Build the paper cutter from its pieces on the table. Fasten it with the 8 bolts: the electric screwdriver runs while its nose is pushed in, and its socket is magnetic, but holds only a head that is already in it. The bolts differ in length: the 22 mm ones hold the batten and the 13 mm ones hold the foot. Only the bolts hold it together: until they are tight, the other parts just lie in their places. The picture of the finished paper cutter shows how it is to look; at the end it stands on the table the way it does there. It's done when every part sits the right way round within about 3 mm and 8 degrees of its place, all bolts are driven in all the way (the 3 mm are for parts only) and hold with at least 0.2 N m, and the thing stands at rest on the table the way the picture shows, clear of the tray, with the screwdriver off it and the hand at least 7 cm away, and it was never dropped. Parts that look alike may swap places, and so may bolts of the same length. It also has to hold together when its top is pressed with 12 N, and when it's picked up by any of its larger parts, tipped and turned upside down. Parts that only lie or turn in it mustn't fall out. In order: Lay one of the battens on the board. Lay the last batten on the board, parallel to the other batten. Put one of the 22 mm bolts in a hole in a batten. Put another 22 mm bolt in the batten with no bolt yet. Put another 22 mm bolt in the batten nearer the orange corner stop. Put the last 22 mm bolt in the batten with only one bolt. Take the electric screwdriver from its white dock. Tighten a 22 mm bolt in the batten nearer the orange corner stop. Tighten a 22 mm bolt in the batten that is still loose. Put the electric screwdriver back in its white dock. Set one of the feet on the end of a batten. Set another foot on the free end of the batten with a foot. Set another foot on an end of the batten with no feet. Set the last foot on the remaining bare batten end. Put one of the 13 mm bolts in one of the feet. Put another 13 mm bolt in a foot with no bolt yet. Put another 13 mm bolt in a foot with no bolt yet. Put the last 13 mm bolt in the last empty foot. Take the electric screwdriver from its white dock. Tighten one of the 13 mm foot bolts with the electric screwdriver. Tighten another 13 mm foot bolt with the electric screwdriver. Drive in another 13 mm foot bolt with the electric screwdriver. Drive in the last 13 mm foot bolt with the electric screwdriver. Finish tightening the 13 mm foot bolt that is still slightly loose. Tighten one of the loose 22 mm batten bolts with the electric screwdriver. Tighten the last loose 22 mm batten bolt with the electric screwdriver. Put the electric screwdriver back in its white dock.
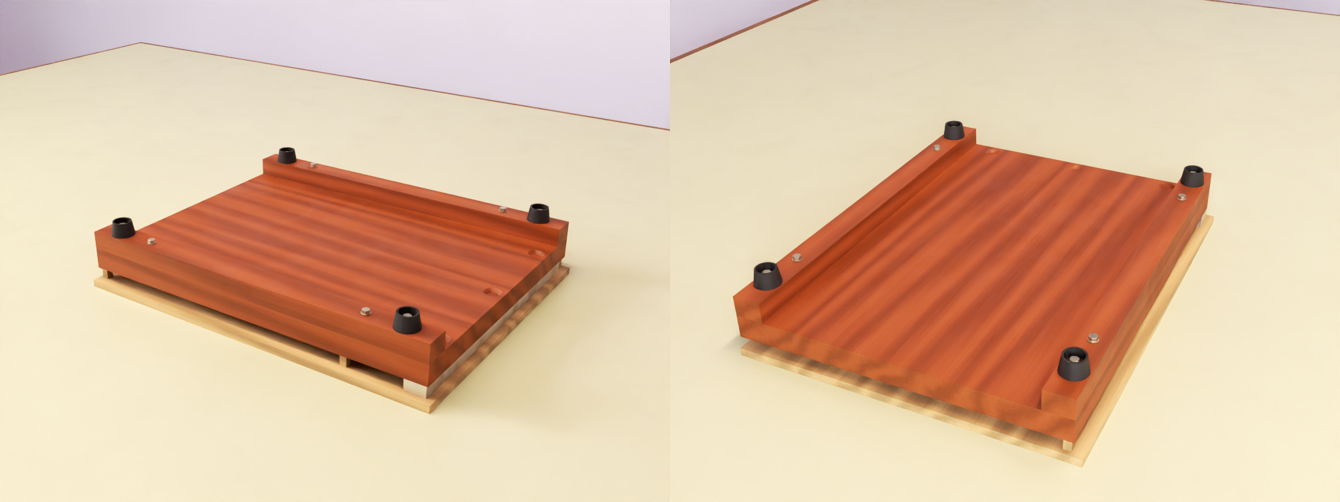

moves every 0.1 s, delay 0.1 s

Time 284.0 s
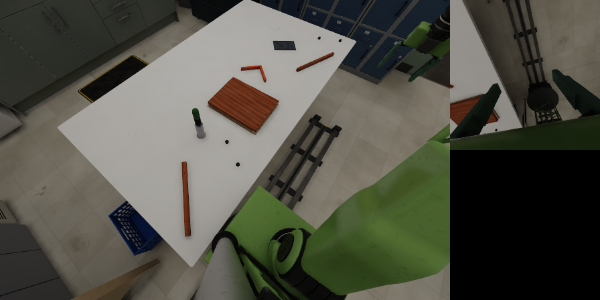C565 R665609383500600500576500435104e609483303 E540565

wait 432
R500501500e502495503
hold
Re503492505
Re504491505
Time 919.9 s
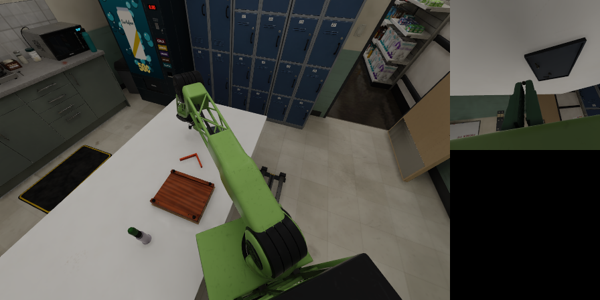C550 R470729488563577499488511599006e462585424 E481550

R501491460499499521500
R501493458500500521500
R500494457501501521500
R499493457501501520500
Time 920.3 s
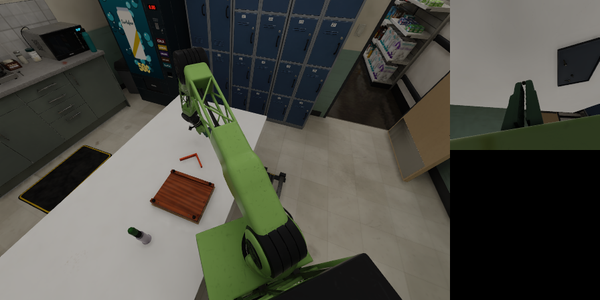C550 R470725470537593501483506598006e471562419 E481550

R500492456502501519500
R501492454503501518500
R502492451503500516500
R503494450502499514500
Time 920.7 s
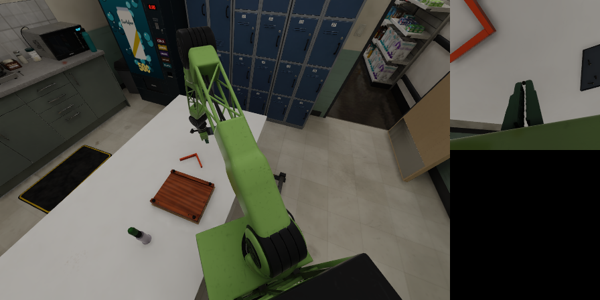C550 R470721449510599505484496599006e478547414 E481550

R504498450502500514500
R505499451502500514500
R506499448500495511500
R505498447497489509500
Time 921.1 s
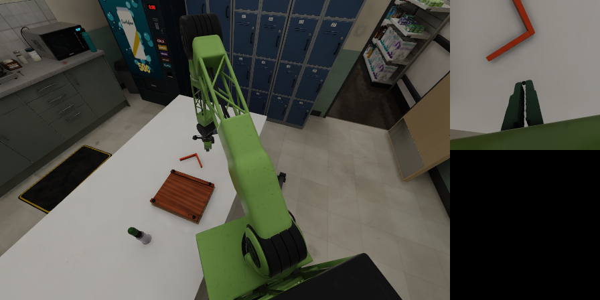C550 R471719428490599509484490598006e482541412 E481550

R506499446495480506500
R508501444493472503500
R507503442491468502500
R507504441490466503500
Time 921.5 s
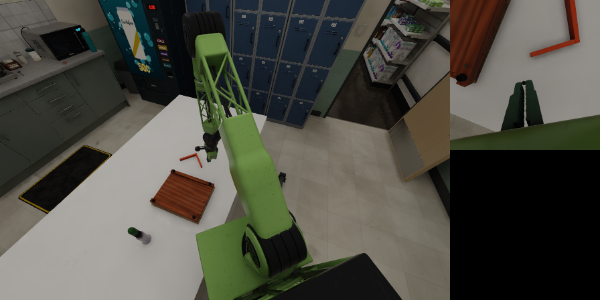C550 R474719403481598496453495588006e483541412 E481550

R507505443490466503500
R506507448490468504500
R505510459492474503500
R505513471494481502500
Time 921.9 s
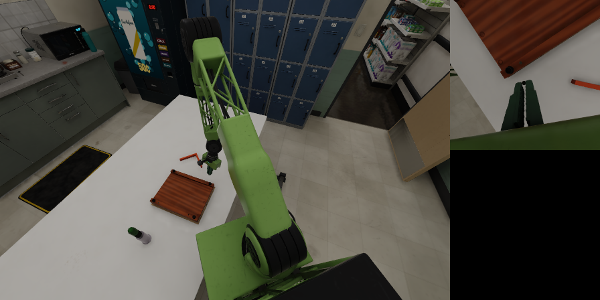C550 R476721379484595473417501556006e479547414 E481550

R503514485496489501500
R502512496
R501508500
R501505501
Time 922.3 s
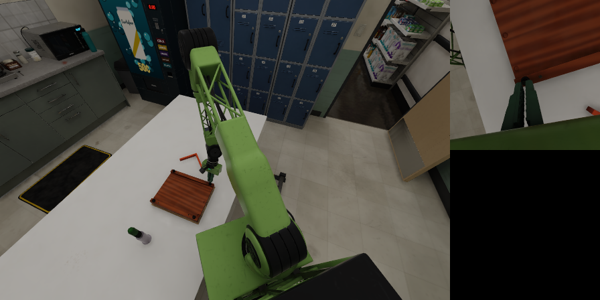C550 R477726373486593467410502544006e477554417 E481550

hold
hold
hold
hold
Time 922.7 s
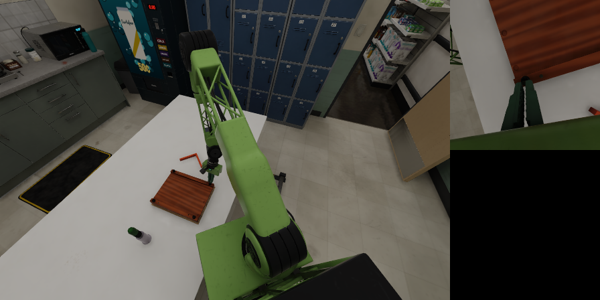C550 R478726374486593467410502544006e477555418 E481550

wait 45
R500501500
R500502500
R500503500
R499503500
R499502500
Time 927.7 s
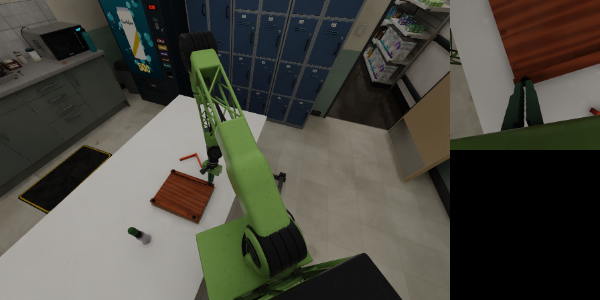C550 R477728374486593467410502544006e477556418 E481550

R500502500
hold
R500502500
hold
